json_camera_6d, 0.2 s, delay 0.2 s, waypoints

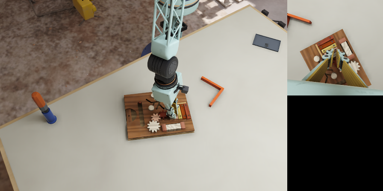R 139 80 1193, 20 58 79, -47 77 -44, 11. Base. Camera 1103, -1 -55 -83
{"arm": {"position": [0.139, 0.080, 1.193], "rotation": [0.859, 0.281, -0.428, -0.469, 0.766, -0.440], "gripper": 0.011}, "base": [0.000, 0.000, 0.000]}

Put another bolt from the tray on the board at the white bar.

{"arm": {"position": [0.141, 0.069, 1.180], "rotation": [0.856, 0.284, -0.432, -0.472, 0.771, -0.428], "gripper": 0.050}, "base": [0.000, 0.000, 0.000]}
